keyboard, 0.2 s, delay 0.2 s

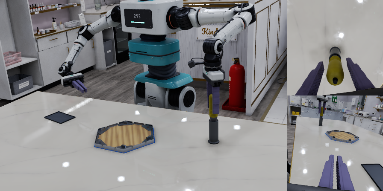R -385 628 1921, 57 23 -79, -81 0 -58, 8. L 247 564 1373, 0 100 0, -12 0 99, 60. Base. Camera 721, -2 34 94, 100 7 0

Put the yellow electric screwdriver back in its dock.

L> r35
